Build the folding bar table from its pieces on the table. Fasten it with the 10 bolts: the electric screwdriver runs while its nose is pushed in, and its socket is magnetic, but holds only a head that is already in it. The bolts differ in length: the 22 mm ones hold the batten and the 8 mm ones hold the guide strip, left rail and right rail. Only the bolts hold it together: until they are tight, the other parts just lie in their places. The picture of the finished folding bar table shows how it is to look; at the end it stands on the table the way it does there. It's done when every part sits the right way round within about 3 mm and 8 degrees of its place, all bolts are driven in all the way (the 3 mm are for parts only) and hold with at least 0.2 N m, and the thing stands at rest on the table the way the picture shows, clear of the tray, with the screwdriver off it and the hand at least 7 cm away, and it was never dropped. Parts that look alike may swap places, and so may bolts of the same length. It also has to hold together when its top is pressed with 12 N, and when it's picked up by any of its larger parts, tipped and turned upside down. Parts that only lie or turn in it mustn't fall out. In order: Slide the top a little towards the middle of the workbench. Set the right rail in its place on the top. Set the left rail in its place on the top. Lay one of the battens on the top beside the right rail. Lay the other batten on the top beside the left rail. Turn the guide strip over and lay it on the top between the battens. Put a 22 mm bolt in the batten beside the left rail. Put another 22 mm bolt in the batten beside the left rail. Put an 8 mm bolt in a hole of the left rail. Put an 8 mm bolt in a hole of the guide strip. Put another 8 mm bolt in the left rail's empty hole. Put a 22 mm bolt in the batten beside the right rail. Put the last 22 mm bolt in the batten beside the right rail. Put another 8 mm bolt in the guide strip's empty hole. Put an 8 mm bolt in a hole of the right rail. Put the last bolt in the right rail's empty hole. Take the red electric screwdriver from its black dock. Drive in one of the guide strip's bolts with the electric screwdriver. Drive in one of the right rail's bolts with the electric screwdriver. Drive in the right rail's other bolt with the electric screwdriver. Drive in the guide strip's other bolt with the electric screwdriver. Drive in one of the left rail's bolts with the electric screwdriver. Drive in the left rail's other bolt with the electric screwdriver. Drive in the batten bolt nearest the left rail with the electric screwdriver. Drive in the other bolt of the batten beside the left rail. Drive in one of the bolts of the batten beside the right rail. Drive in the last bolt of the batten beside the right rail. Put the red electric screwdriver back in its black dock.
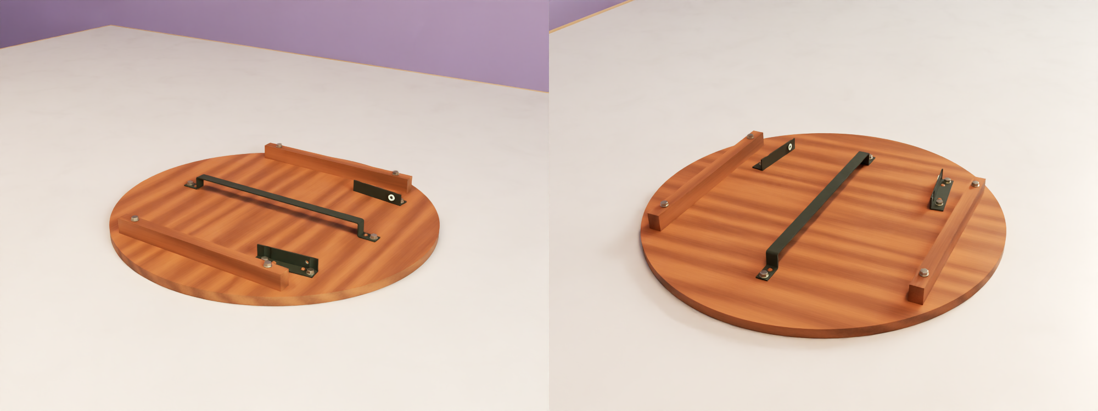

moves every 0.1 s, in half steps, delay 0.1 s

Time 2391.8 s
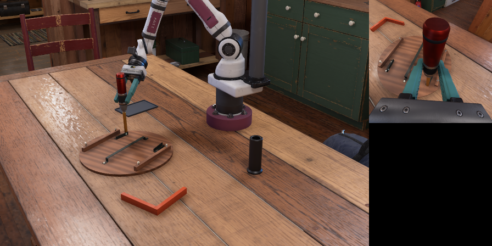C524 R443652630471554421406502535030

hold
hold
hold
hold
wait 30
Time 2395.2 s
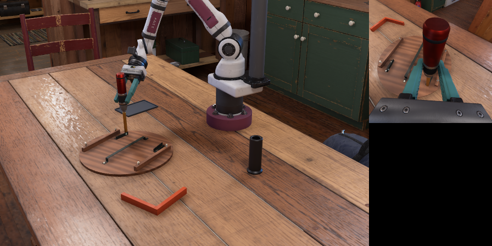C524 R443652630471554421406502535030

hold
hold
hold
hold
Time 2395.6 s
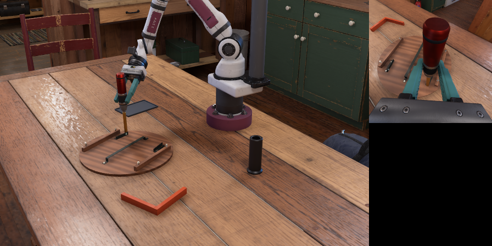C524 R443652630471554421406502535030

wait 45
R500502500
R500498500500500500500
R498494502498500498500
R493496507493500493500
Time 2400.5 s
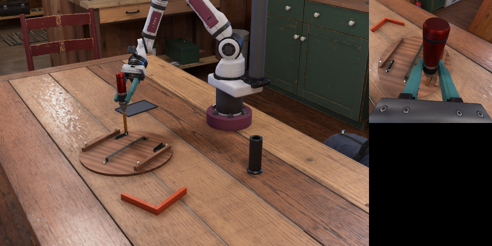C524 R443651630472553420406502535030

R486500512490500490500
R481502515486502485500
R476504518485502483500
R476504522482502485500
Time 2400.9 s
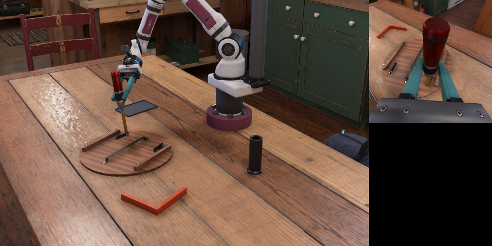C524 R440651633478549416407515534030

R474506522483502483500
R474506520483504483500
R476508518484504485500
R477508516486502487500
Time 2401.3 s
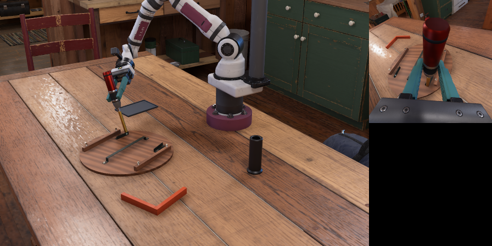C524 R435653637485540410411534530030

R481506513490502490500
R488502508493504495500
R493492503
R496474501
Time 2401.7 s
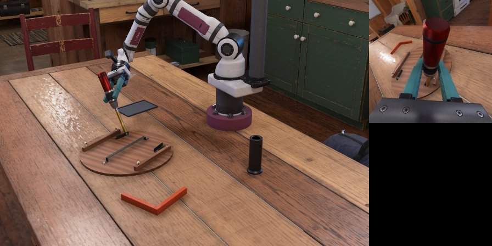C524 R432654640487534407414543528030

R500462498501500504500
R504462489508498512500
R506470481515498519500
R505478474518500524500
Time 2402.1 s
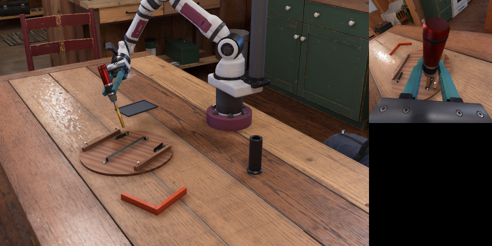C524 R432646638484538409412536530030

R505484470520500526500
R507488471522498526500
R507490473520500524500
R507494475518500522500
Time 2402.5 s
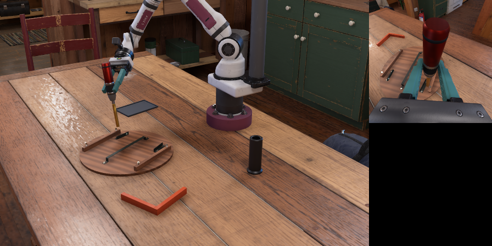C524 R433643632476548416407513534030

R506496481513498517500
R501496492506498509500
R500498500502500502500
R500498500
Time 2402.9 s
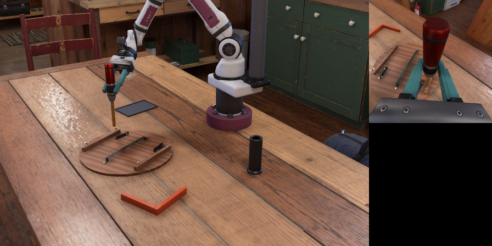C524 R434643629471552420406500534030

hold
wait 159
R503502505
R506506509
R506508509
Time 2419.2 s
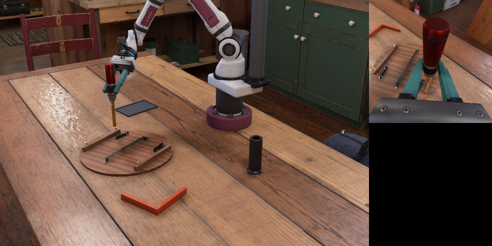C524 R435643629471552420406500534030

R503508507
R502506502
hold
R500500500
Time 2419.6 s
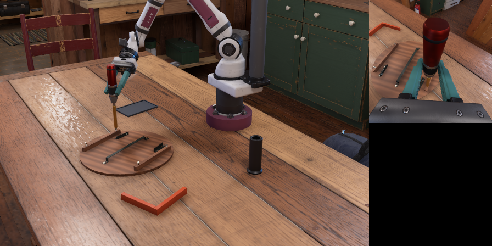C524 R435645630471552420406500534030

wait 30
R500500500
R500504500
R500506500
R500504500
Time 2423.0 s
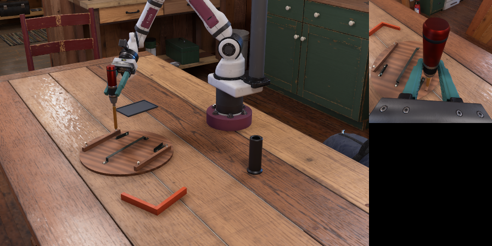C524 R435646630471552420406500534030

R500506500
R500508500
R500508498
R500508498
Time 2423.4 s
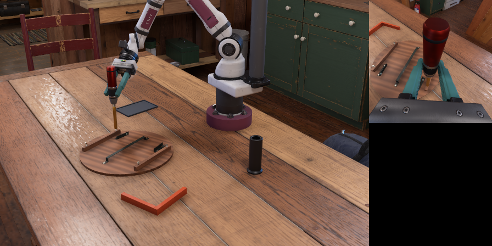C524 R435646630471552420406500534030

hold
R500506500
R498506500
hold
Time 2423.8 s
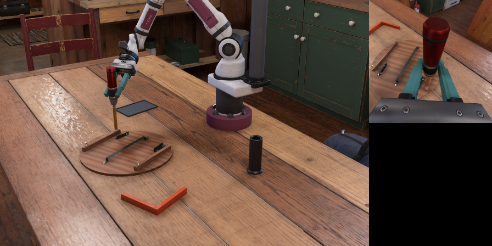C524 R435647630471552420406501534030

R500506498
hold
hold
hold
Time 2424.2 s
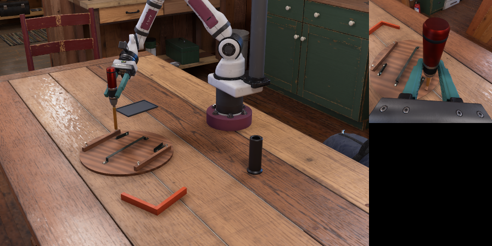C524 R435647630471552420406501534030

hold
R500506500
hold
hold
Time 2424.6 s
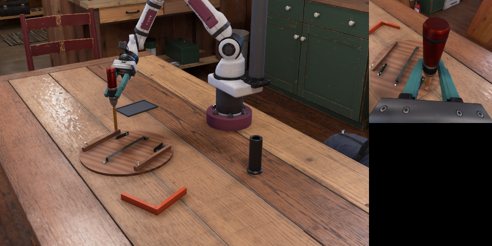C524 R435647631471552420406501534030

hold
hold
hold
R500504498
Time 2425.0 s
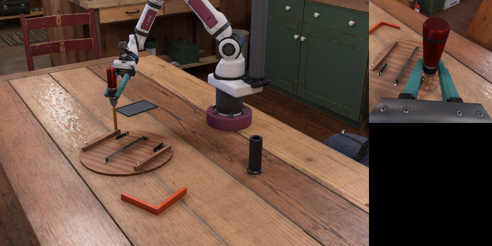C524 R435647631471552420406501534030

hold
hold
hold
hold
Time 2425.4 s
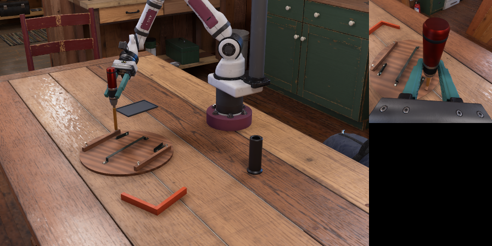C524 R435647630471552420406500534030

hold
hold
hold
hold
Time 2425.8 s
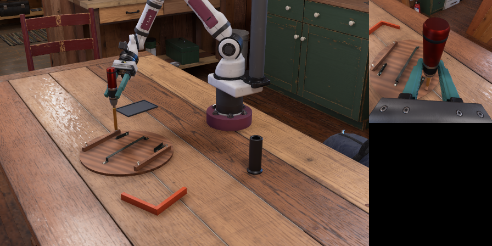C524 R435647630471552420406500534030

hold
hold
hold
hold
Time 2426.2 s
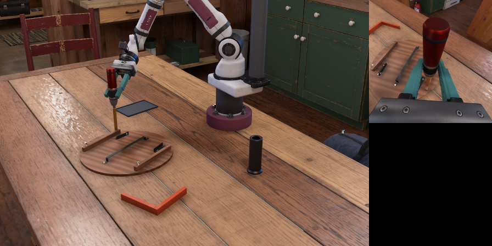C524 R435647630471552420406500534030

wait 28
R500506500
hold
hold
hold
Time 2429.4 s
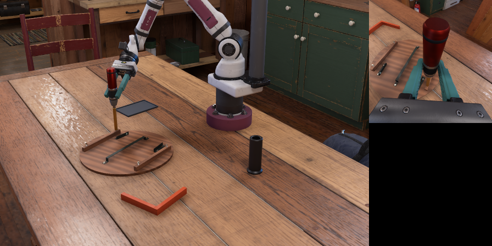C524 R435648631471552420406501534030

hold
hold
hold
hold
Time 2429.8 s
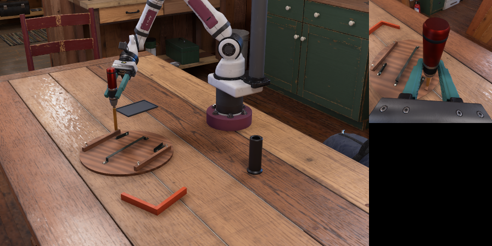C524 R435648631471552420406501534030

R500506498
hold
R500506500
hold
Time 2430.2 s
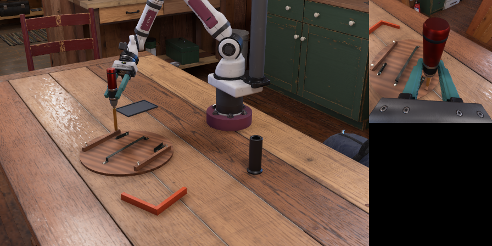C524 R435648630471552420406500534030

R498504498
hold
hold
hold
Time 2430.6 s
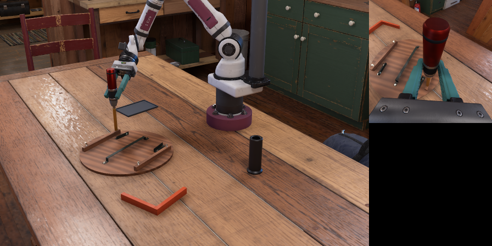C524 R435648630471553420406501534030

hold
hold
hold
R498504500
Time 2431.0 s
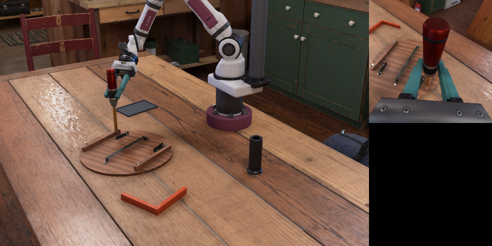C524 R435648630472553420406500533030

hold
R500506500
hold
hold
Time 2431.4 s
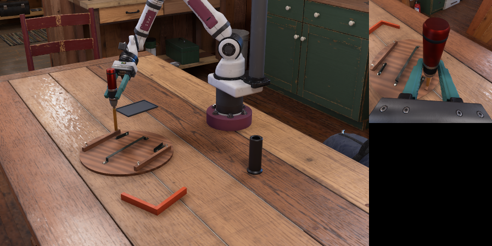C524 R435648630471552420406501534030

hold
hold
hold
hold
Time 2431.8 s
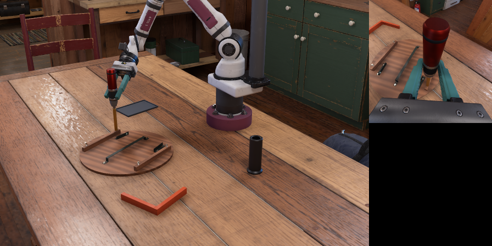C524 R435648631471552420406501534030

hold
hold
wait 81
R500502498
R500496500
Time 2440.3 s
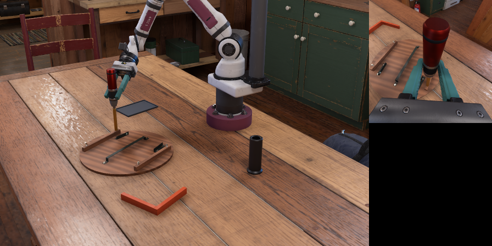C524 R435648631471552420406501534030

R501496496504500501500
R500500490508500499500
R501502484514500501500
R502502478520500502500
